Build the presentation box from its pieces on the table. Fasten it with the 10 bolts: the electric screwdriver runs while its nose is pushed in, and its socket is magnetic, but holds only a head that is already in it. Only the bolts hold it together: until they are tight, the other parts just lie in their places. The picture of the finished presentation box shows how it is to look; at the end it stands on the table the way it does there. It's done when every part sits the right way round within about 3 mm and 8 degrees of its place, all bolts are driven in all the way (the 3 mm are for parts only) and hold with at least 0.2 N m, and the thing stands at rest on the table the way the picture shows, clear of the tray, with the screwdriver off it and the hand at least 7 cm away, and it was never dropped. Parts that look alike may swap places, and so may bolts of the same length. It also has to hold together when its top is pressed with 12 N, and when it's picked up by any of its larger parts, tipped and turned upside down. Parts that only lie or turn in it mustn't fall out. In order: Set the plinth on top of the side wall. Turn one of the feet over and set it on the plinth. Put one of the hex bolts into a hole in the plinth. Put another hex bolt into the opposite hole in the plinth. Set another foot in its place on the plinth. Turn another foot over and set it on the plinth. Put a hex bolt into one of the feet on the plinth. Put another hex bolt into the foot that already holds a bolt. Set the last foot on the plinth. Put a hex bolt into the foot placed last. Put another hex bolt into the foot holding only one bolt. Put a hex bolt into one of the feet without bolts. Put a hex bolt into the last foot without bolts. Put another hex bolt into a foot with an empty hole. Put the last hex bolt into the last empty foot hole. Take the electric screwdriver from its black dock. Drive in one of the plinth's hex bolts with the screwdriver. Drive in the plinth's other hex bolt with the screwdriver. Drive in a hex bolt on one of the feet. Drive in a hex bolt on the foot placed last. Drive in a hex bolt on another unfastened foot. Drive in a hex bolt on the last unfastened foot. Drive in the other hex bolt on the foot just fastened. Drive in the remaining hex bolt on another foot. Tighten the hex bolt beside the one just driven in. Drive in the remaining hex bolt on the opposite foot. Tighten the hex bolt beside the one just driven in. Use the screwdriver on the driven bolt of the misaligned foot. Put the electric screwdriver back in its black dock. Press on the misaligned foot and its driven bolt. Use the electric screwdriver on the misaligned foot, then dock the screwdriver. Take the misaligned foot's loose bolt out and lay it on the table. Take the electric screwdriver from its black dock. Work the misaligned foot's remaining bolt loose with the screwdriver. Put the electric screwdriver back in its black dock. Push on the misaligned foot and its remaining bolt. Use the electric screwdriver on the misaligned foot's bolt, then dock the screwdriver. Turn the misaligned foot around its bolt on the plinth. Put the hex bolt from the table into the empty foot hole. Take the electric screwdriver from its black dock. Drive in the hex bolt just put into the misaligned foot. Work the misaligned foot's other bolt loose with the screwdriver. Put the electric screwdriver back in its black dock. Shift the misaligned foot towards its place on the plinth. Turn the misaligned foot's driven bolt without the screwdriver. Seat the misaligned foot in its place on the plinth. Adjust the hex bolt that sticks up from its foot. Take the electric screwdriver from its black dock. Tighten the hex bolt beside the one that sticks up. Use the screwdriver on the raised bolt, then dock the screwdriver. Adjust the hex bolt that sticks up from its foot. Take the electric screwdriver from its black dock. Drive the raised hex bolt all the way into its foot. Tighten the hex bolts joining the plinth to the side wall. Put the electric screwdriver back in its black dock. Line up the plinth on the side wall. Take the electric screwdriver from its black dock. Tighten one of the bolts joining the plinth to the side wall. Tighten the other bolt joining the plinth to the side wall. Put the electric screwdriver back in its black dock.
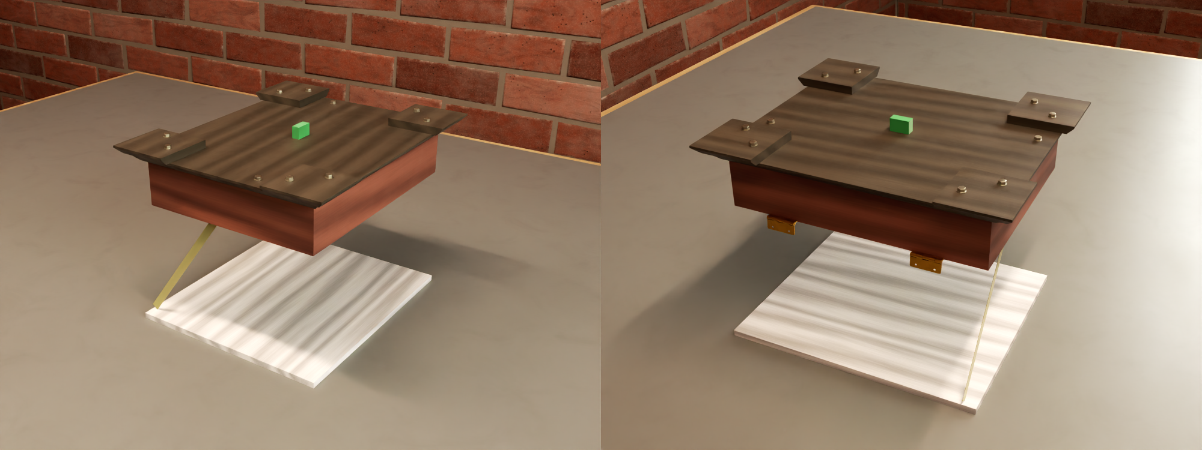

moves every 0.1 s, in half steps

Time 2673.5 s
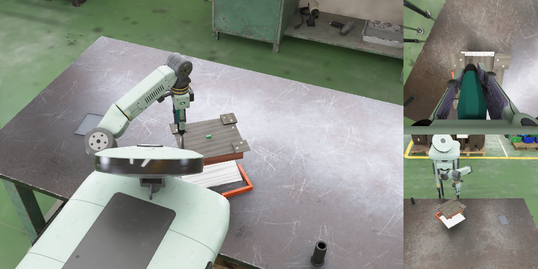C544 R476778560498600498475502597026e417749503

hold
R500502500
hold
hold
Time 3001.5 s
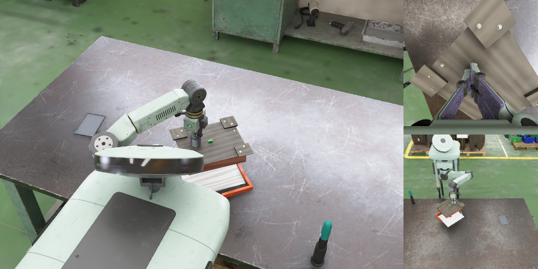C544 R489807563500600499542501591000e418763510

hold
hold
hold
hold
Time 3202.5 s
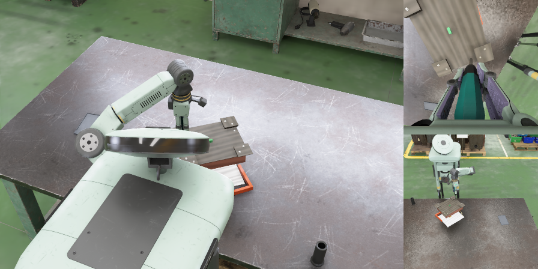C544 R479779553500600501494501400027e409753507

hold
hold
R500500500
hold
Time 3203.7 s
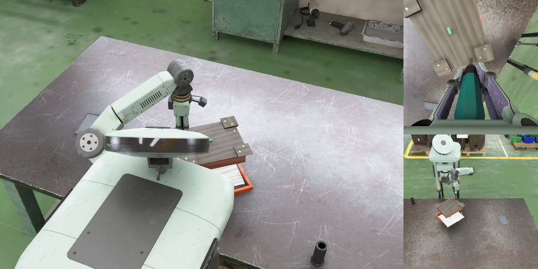C544 R479779553500600501494501400027e409753507

hold
hold
hold
hold
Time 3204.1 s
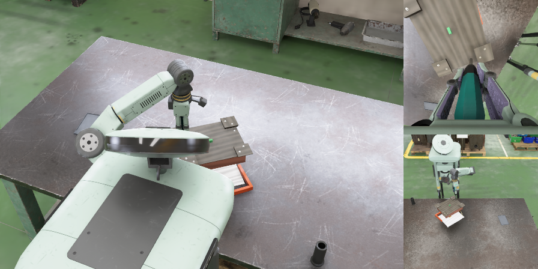C544 R479779553500600501494501400027e409753507

hold
hold
hold
hold
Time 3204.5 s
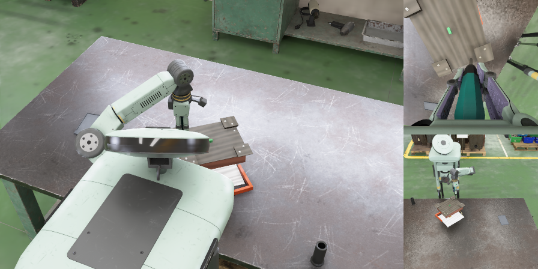C544 R479779553500600501494501400027e409753507

hold
hold
hold
hold
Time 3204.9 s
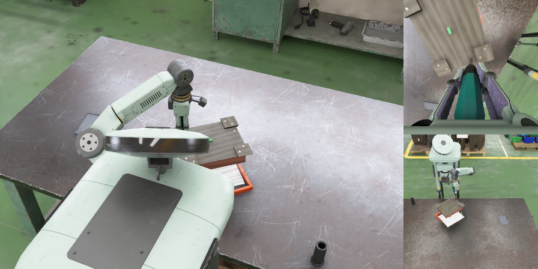C544 R479779553500600501494501400027e409753507

hold
hold
hold
hold
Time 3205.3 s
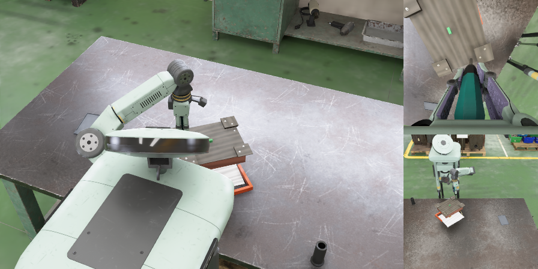C544 R479779553500600501494501400027e409753507

hold
hold
hold
hold
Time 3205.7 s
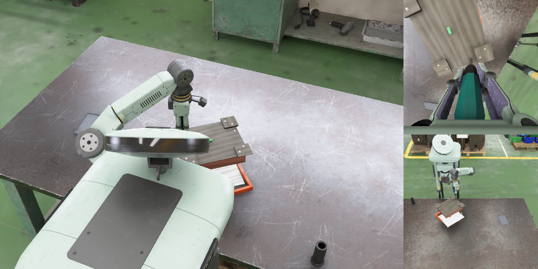C544 R479779553500600501494501400027e409753507

hold
hold
hold
hold
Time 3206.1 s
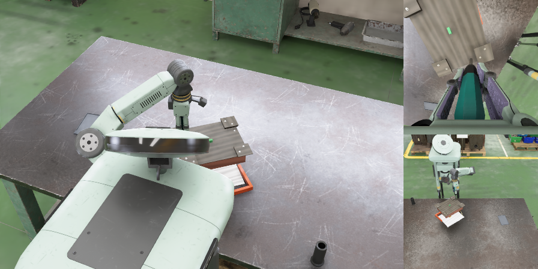C544 R479779553500600501494501400027e409753507

hold
hold
hold
hold
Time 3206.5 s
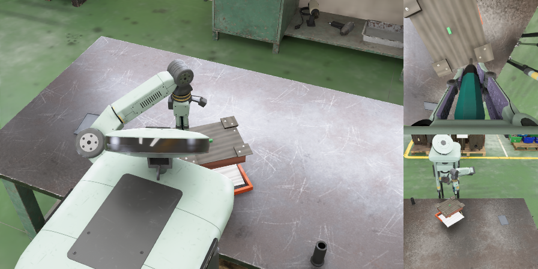C544 R479779553500600501494501400027e409753507

hold
hold
hold
hold
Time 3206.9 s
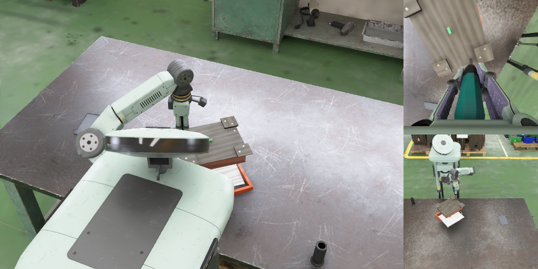C544 R479779553500600501494501400027e409753507

hold
hold
hold
R502498500500502500500
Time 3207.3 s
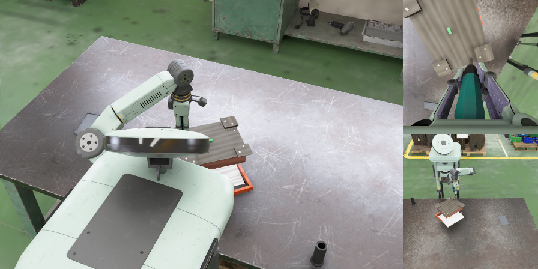C544 R479779553500600501494501400027e409753507

R500496500500534500500e501490494
R500496498500574500500e499496496
R500498498500600500500e498502498
R500498498500606500500e497500496
